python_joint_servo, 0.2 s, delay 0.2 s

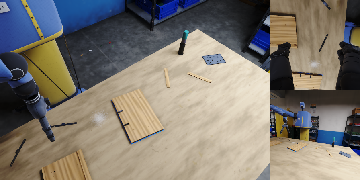R joints 104 32 -117 127 -72 -3 12, 575 -136 184, 1 -7 -100, -99 17 -2, 152, tips 0 -92 177, 15 90 178, -15 90 178. Torso joints 763. Base. Camera 1130 -50 954, -47 37 -80, 61 79 1
arm.servo_j([1.809, 0.556, -2.038, 2.222, -1.250, -0.047, 0.211])
arm.gripper.move(0.152)
arm.move_thumb(0.000, -0.092, 0.177)
arm.move_index(0.015, 0.090, 0.178)
arm.move_middle(-0.015, 0.090, 0.178)
torso.move(0.763)
base.move(0.000, 0.000, 0.000)

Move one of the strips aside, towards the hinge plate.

arm.servo_j([1.720, 0.538, -2.032, 2.248, -1.217, -0.135, 0.107])
torso.move(0.765)
